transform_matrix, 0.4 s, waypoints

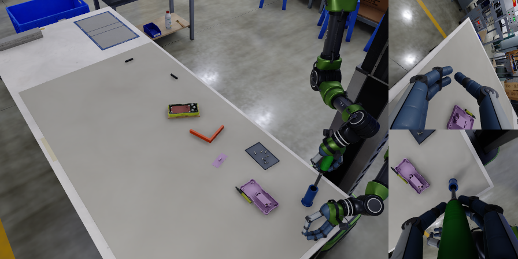R 390 91 1018, -1 0 -100, -85 52 1, 21, tips 0 -19 145, 12 18 146, -12 20 147. L 582 208 902, 79 -14 -60, 38 -66 65, 4, tips 0 11 145, 12 -10 147, -12 -11 147. Base. Camera 1222 373 1995, -42 -55 -73, -79 61 0
right matrix: -0.519 -0.854 -0.013 0.390 -0.855 0.519 0.003 0.091 0.004 0.013 -1.000 1.018; gripper: 0.021; thumb: 0.000 -0.019 0.145; index: 0.012 0.018 0.146; middle: -0.012 0.020 0.147
left matrix: 0.484 0.375 0.791 0.582 0.740 -0.658 -0.140 0.208 0.468 0.653 -0.596 0.902; gripper: 0.004; thumb: 0.000 0.011 0.145; index: 0.012 -0.010 0.147; middle: -0.012 -0.011 0.147
base: 0.000 0.000 0.000

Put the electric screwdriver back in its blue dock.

right matrix: -0.520 -0.854 -0.014 0.386 -0.854 0.519 0.011 0.086 -0.002 0.018 -1.000 0.948; gripper: 0.006; thumb: 0.000 -0.009 0.142; index: 0.012 0.013 0.145; middle: -0.012 0.008 0.143
left matrix: 0.484 0.375 0.791 0.582 0.740 -0.658 -0.140 0.209 0.468 0.653 -0.596 0.902; gripper: 0.005
